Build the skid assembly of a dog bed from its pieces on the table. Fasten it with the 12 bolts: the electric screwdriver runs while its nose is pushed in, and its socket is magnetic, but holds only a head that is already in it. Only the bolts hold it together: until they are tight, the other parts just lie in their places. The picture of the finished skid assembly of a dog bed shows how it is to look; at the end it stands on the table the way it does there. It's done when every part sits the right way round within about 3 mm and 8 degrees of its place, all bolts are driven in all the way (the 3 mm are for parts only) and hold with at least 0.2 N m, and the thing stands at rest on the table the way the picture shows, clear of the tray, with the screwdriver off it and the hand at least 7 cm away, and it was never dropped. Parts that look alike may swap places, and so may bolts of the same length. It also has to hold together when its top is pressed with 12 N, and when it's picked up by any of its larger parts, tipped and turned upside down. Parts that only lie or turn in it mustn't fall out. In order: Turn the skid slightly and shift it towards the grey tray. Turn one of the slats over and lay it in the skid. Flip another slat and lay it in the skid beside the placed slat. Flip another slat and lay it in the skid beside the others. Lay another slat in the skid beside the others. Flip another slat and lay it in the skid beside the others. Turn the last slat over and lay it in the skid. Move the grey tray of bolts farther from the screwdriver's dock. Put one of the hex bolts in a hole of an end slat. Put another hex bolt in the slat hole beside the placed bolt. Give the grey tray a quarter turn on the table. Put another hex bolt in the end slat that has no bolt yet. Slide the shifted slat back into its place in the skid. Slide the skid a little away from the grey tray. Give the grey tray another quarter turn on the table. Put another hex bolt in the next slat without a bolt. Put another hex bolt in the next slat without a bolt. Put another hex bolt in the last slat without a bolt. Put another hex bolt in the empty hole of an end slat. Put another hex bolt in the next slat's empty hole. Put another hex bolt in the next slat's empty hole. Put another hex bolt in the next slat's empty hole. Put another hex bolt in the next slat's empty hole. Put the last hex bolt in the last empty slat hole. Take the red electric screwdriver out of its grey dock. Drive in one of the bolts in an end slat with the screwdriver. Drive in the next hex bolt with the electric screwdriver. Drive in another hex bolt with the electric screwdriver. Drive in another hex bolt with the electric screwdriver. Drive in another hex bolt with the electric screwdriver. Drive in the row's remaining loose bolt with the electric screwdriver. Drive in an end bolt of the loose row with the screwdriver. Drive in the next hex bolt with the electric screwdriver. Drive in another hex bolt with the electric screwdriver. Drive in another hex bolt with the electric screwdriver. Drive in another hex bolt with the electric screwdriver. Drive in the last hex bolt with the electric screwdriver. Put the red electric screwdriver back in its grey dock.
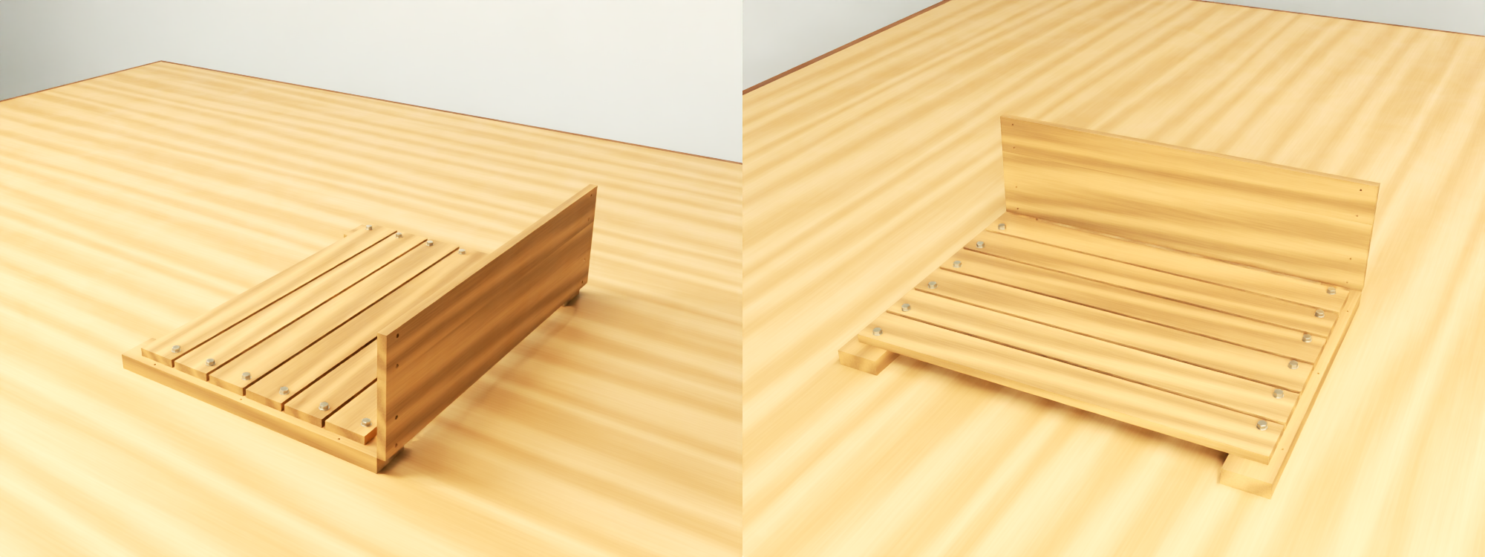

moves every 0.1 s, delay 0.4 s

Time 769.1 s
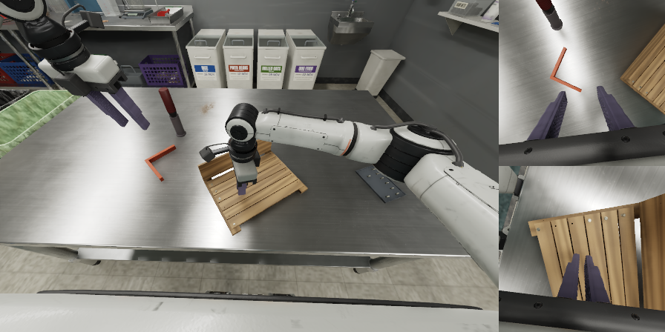C550 R500618322501600501475499597010e571548300 L420571344507598520597498477056e376525273 E502551

R551498508505498484500
R550500508505498484500
R550500508504499485500e512487497
R551499508504499485500e511480498 Le500499500
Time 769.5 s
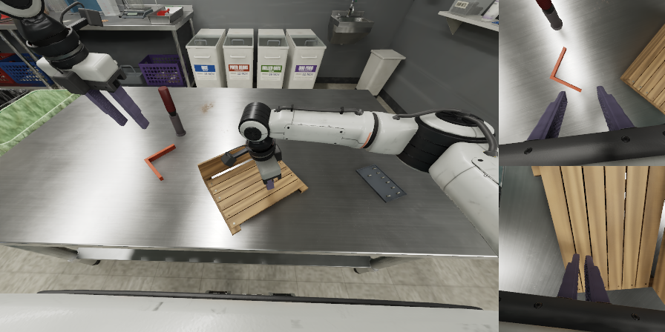C550 R523615326525596508471499596010e578542299 L420570344507598520597498477056e376525273 E502551

R551500509505498485500
R551502509505498485500
R551500509505498485500
R550501508505498485500e511497496
